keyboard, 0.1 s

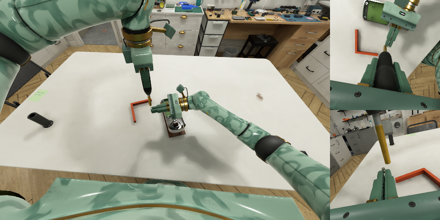R -52 414 287, -98 17 -11, -11 0 99, 3. L -65 251 296, -1 100 0, 22 0 -97, 30. Base. Camera 1312, 0 82 57, 100 0 0

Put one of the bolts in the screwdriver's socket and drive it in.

R> z3 L> x16
